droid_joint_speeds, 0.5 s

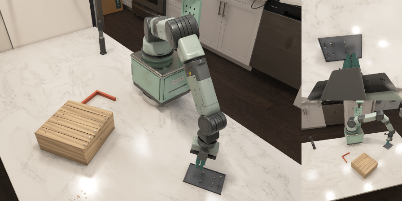R joints -64 63 11 82 -22 40 52, 200 490 58, 6 -5 -100, 57 -82 8, 6. Camera 762 914 913, -48 -62 -62, -79 61 0

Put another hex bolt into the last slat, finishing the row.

[0.41, -0.07, 0.14, -0.20, 0.10, 0.86, -0.65, 1.00]
